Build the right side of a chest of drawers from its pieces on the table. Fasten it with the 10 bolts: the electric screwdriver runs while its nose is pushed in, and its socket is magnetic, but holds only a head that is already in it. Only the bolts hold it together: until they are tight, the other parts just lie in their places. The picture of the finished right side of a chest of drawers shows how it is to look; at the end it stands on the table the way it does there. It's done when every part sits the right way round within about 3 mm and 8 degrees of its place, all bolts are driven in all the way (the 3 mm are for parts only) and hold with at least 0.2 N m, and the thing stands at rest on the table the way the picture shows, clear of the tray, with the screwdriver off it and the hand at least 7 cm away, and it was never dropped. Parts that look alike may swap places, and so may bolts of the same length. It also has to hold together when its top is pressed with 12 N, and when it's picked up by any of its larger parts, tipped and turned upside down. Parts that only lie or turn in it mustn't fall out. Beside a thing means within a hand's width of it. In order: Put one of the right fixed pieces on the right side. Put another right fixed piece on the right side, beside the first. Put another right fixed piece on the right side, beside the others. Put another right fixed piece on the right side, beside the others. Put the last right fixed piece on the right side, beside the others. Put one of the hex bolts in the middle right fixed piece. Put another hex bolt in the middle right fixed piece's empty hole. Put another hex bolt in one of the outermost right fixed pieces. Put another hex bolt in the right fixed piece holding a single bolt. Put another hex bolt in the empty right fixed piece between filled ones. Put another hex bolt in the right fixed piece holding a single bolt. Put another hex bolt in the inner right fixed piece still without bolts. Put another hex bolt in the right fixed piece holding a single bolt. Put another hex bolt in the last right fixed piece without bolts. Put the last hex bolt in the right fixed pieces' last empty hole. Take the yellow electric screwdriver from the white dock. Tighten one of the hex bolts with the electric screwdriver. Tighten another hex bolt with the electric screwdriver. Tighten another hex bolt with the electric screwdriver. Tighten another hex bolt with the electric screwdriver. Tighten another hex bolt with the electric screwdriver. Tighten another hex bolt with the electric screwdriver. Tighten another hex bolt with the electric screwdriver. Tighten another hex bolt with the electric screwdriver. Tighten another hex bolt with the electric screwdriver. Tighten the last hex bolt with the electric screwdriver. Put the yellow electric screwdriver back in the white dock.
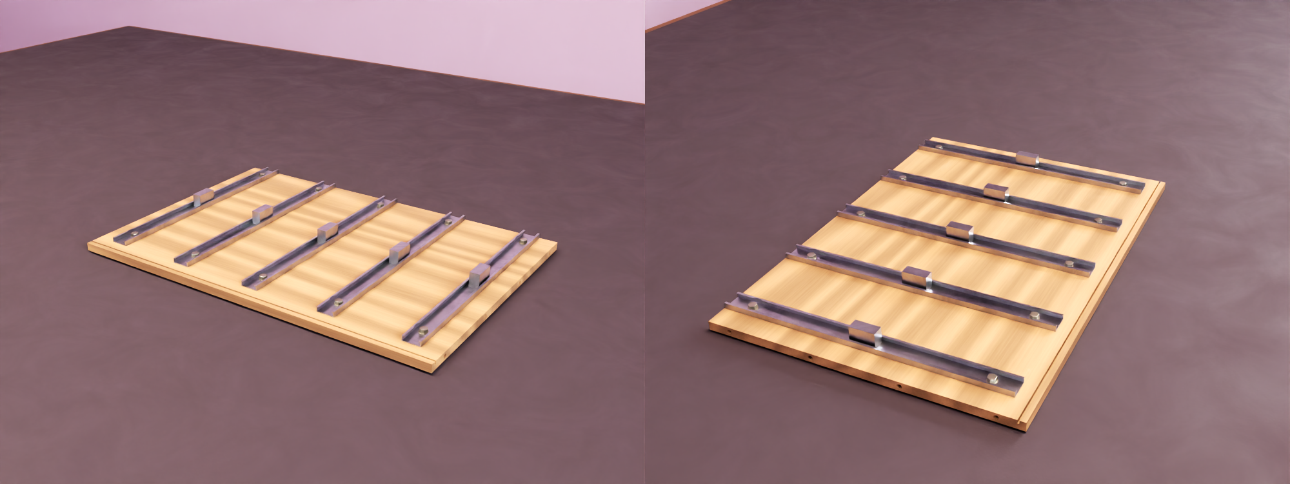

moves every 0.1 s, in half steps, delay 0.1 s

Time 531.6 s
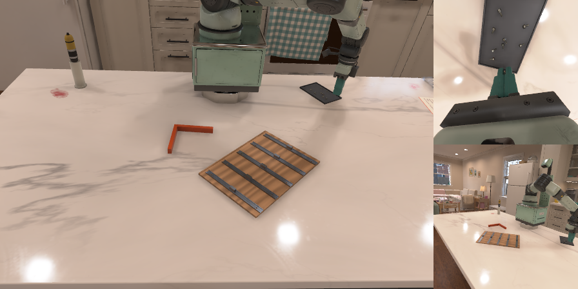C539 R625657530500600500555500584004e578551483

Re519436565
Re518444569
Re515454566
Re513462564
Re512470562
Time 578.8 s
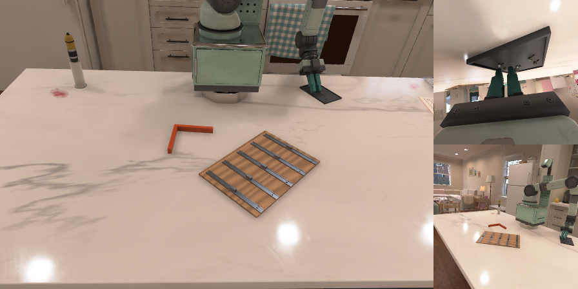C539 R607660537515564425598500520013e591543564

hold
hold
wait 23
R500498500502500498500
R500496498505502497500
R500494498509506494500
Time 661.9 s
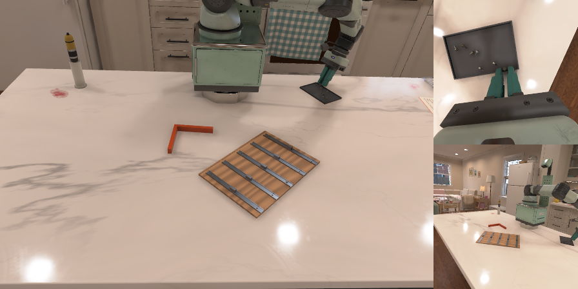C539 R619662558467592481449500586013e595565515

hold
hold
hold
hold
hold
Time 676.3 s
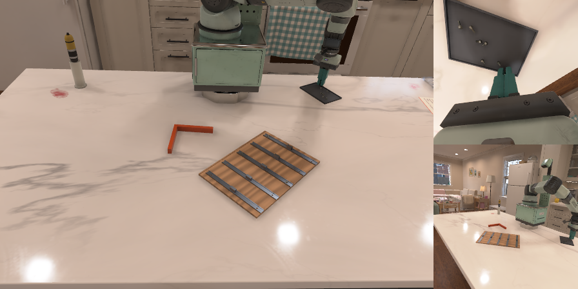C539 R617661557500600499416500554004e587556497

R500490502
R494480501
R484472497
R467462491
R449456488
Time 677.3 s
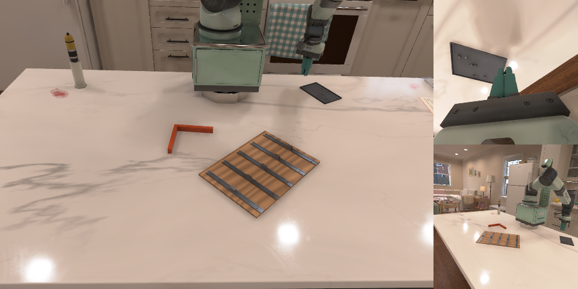C539 R594649553501600499415501553005e580542490

R429504485
R447504489
R463502492
R482502496
hold
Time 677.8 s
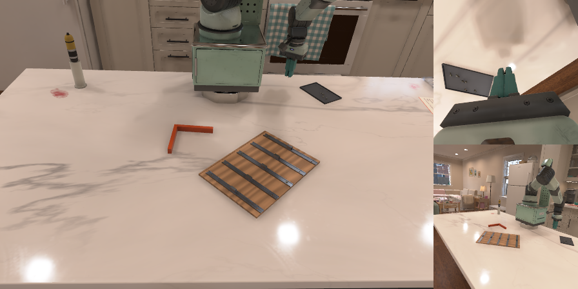C539 R579649550500600499416501554004e577540486

R498500500
Re497506493
hold
hold
hold
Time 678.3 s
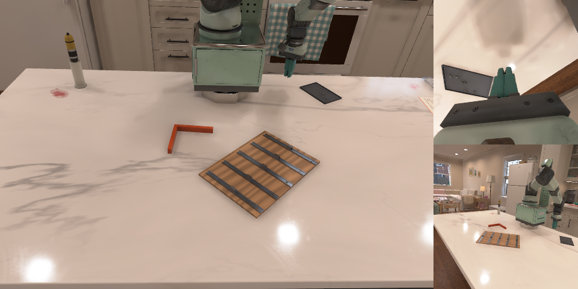C539 R578649550500600499416500554004e576541485

Re501492504
Re506460532
Re509430563
Re508420579
R500500500e505426585
Re502434588
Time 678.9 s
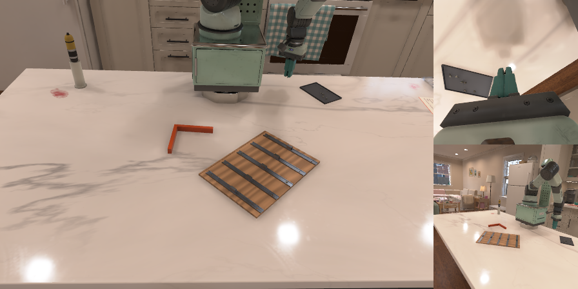C539 R578650550500600499416501554004e578529497

Re500442590
Re497450591
Re496460587
Re493468582
Re492474580
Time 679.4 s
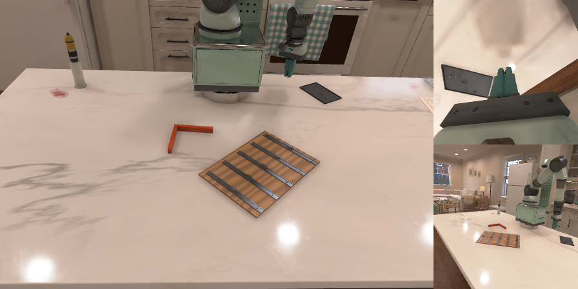C539 R578650550500600500416500554004e578515520

Re491480574
Re493486562
Re495492546
hold
hold
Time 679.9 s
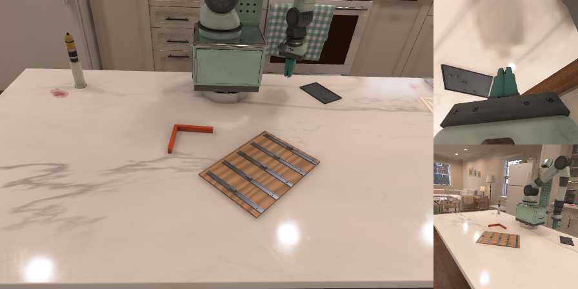C539 R579650550500600500416500554004e577510538

R500500500
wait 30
R502500498
R508500491500498500500
R514498482500496500500
R526496463500492500500
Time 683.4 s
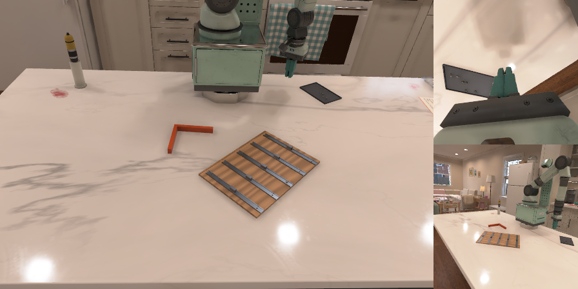C539 R580650549500600499415500553004e577510539

R536494446500490500500
R543494429500490500500
R550496418500488500500
R547498412500488500500
R541498410500488500500
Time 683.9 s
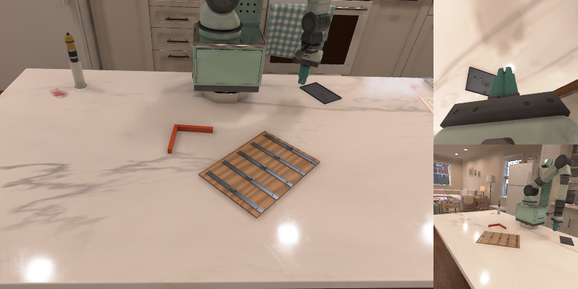C539 R590648531500600500410500544004e576509540

R534500403498490500500
R527500401498490500500e510514453
R521498398500490500500
R517498397500492500500e505514446
R511498398500494498500
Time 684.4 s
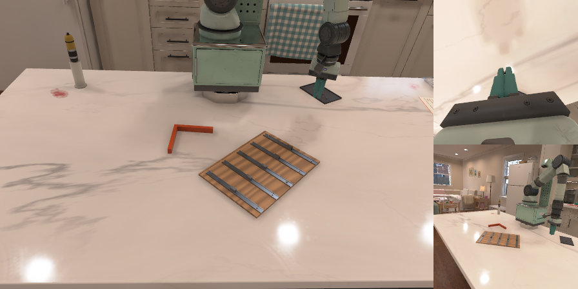C539 R598648504500600500406500535004e578513529

R504498401500494498500e500514443
R496500399498494500500
R488502400498496500500
R483504396500496500500
R480504398500496500500
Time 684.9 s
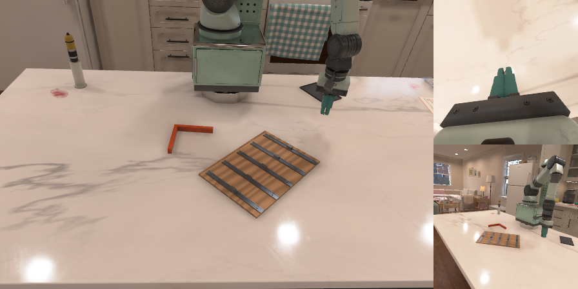C539 R597648477500600500405500530004e578517512

R474506399e486522438
R469508404500498500500
R466508405
R465510405498498500500e480528439
R463516415
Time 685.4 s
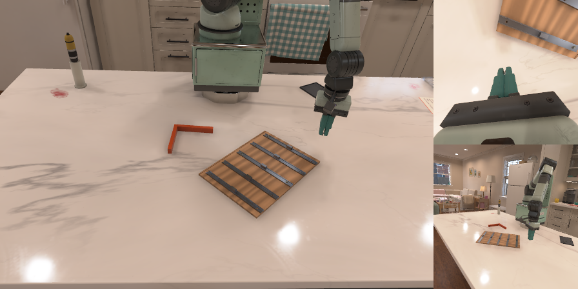C539 R589650450500600500404500528004e573523494

R457522422
R463520441
R475518462
R487514483
R495512495500498500500e491506486
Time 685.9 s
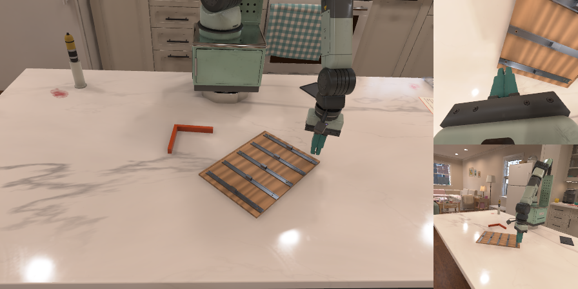C539 R580655434500600499404500528004e567530481

hold
R500502500
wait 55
R500502498
R498504498
R498506498
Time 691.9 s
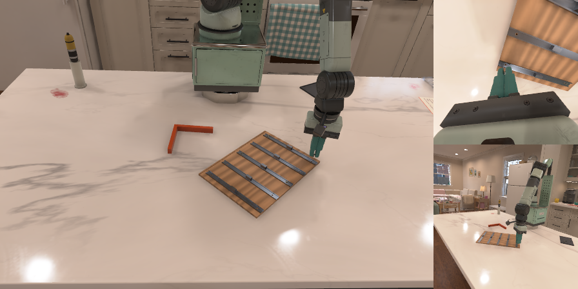C539 R579656434500600499404500527004e566531479

R499506496
R497506493
R497508493
R499508494
R499506496
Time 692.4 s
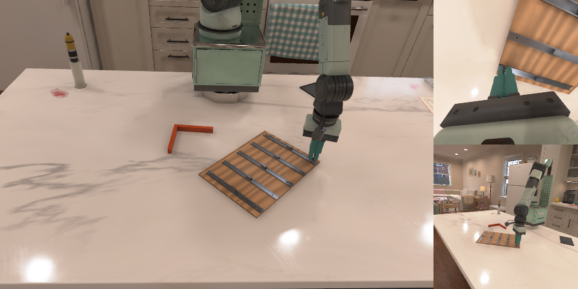C539 R579658432500600499404500527004e566533478

R499504496
R498504498
R500504500
R500506500
R500504500
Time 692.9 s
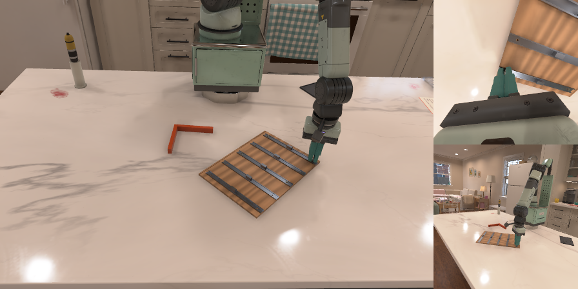C539 R579659432500600499404500527004e566534477

R500504502
R500504502
R500504500
R500502500
R500502502
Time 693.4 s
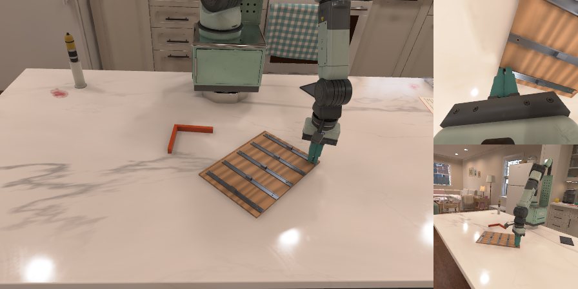C539 R578661432500600499404500527004e566535477

hold
R500504500
R500500500
hold
hold
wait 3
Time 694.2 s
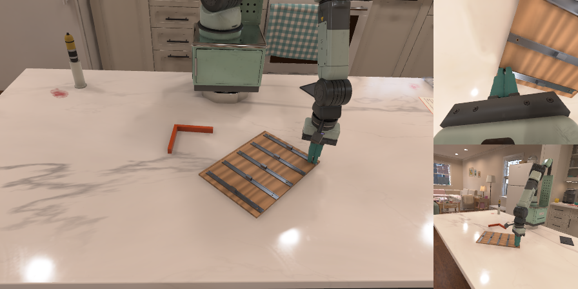C539 R578661432500600499404500527004e566535477

hold
hold
hold
hold
R500500500500504500500
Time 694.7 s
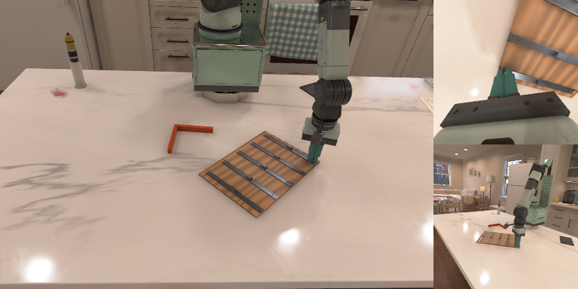C539 R578661432500600499404500527004e566535477

R500502500500510500500
R500502500500526500500
R500502500500556500500
R502502500500582500500
R502502500500598500500e532516525
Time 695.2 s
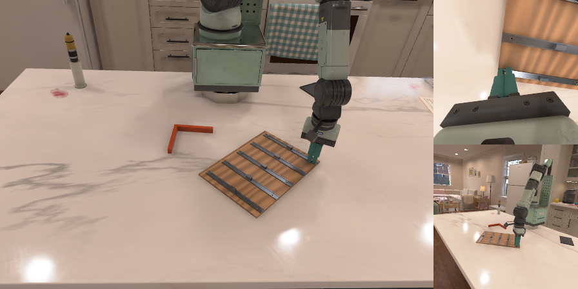C539 R578661432500600499412500548004e567535478

R500502500500604500500
R500502500500608500500
R500502500500608500500e530522525
R500502500500606500500
R500502500500606500500
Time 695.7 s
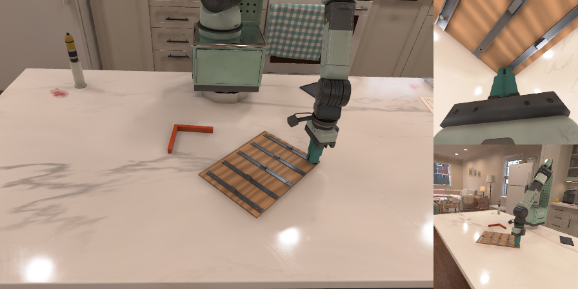C539 R578661432500600499490501599004e575539484

R500502500502608500500e524524521
R500502500502608500500
R500502500500604500500e522524521
R500504500500606500500
R500504500500608500500
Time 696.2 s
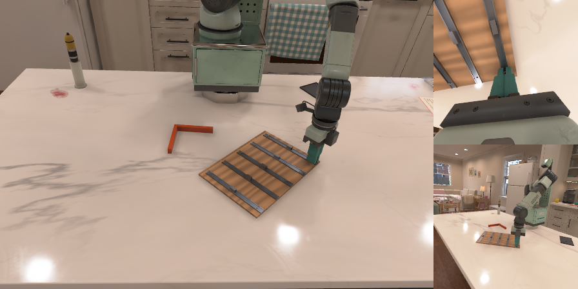C539 R578661431500600500579500562004e581545490

R500504500500606500500e515522515
R500504500500604500500
R498504500500606500500e513522515
R498504500500606500500
R500504500500608500500
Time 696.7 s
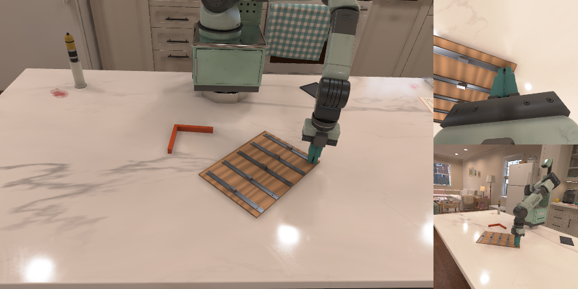C539 R578661431500600500594500467004e585550494

R500504500500608502500e511522515
R500504500500608502500
R500504500498606500500e510518512
R500504500498608500500
R500504502500606500500e508518510
